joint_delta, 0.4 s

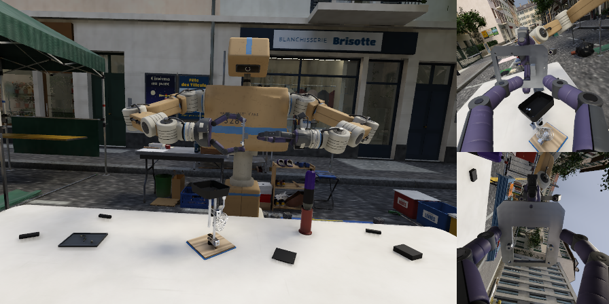R joints 68 39 -78 90 -12 40 52, 446 -23 364, 0 100 1, -26 0 97, 76, tips 0 -50 146, 0 43 146. L joints 63 43 -71 93 -18 41 138, 432 46 358, 0 -100 1, -97 0 -26, 25, tips 0 21 146, 0 -21 147. Torso joints 535. Base. Camera 1177 -37 409, -99 -3 -14, -4 100 4

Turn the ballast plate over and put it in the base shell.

R500500500500500500500485t500532496i500458486 L515464492484486487496501t500500501i500499500
